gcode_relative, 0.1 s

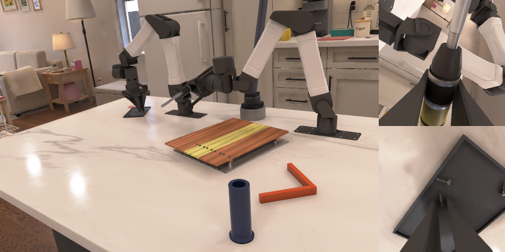R 117 -518 16, 0 0 -100, 98 -20 0, 14. L 160 -178 154, -40 -91 -4, 32 -18 93, 31. Camera 1110 585 411, -73 -60 -32, -61 79 -10

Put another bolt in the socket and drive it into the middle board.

T2 G91 G1 X0.0 Y0.0 Z0.0 A0.0 B0.0 C0.0 S26.5
